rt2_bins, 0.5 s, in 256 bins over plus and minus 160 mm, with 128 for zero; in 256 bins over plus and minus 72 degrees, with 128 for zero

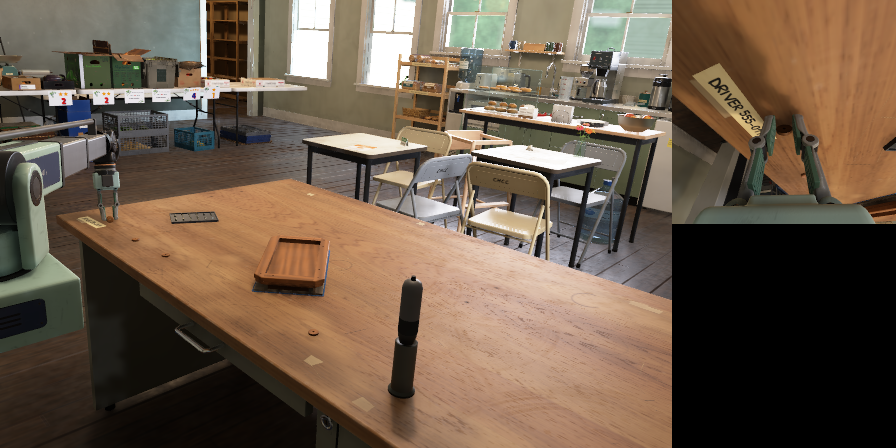R 552 716 21, -7 -22 -97, 96 -29 0, 22. Base. Camera -144 -962 578, 68 67 -31, 71 -70 6

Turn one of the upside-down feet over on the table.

0 129 133 126 145 123 128 205 128 128 128
